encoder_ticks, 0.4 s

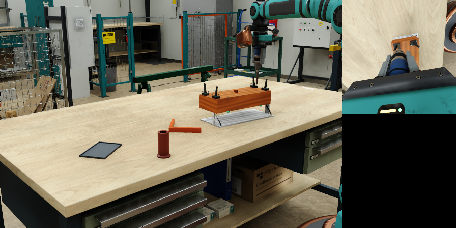R joints 14 8 86 1 86 -104, 725 -160 243, 1 2 -100, -100 0 -1, 37. Camera -587 1229 505, 80 -54 -26, -57 -82 -2
2204,2143,3021,2055,3030,868,37

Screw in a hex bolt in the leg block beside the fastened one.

2205,2144,3025,2056,3026,867,27
